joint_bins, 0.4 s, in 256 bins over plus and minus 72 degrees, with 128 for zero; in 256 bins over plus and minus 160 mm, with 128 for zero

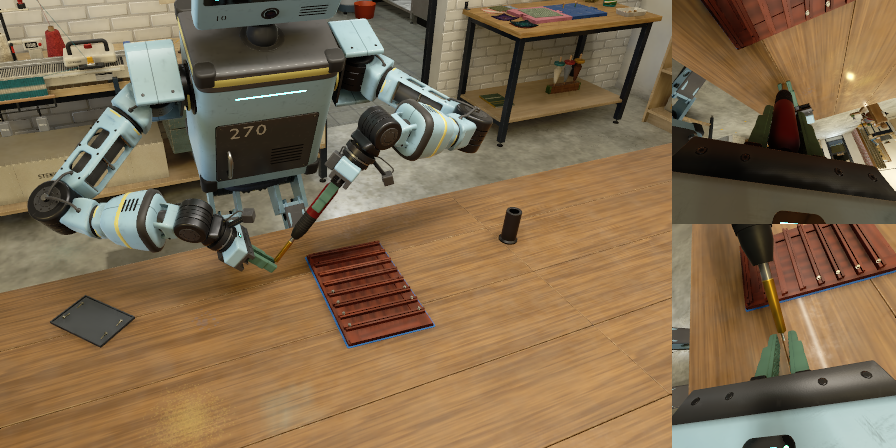R joints 63 51 -59 123 -103 54 -30, 393 -88 822, 6 71 -70, 100 -8 1, 14. L joints 95 40 -66 122 -89 70 -48, 403 32 963, -5 -62 -79, 83 -47 31, 30. Torso joints 402. Base. Camera 1350 -306 1604, -76 30 -57, 36 93 1

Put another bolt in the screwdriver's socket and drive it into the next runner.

129 131 130 130 131 130 127 31 128 131 129 128 130 129 126 1 128 128 128 128
